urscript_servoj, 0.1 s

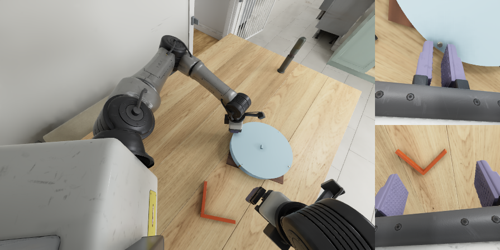R joints 85 14 -77 122 83 -99 67, 362 38 274, 13 11 -98, 64 -77 0, 94. L joints 50 75 -73 119 -116 65 -150, 418 375 63, 19 -6 -98, -30 -95 0, 16. Torso joints 539. Base. Camera 165 66 671, 4 49 -87, 100 -8 0
servoj([1.4823, 0.2358, -1.3418, 2.1351, 1.4435, -1.7240, 1.1650]) # right
rq_move(0) # right
servoj([0.8700, 1.3045, -1.2765, 2.0787, -2.0246, 1.1385, -2.6190]) # left
rq_move(213) # left
set_torso([0.539])
set_base([0.000, 0.000, 0.0000])

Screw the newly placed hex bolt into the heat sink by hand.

servoj([1.4825, 0.2365, -1.3417, 2.1349, 1.4434, -1.7240, 1.1641]) # right
servoj([0.8969, 1.2701, -1.2741, 2.0451, -1.9784, 1.2147, -2.6411]) # left
set_base([0.000, 0.000, -0.0003])
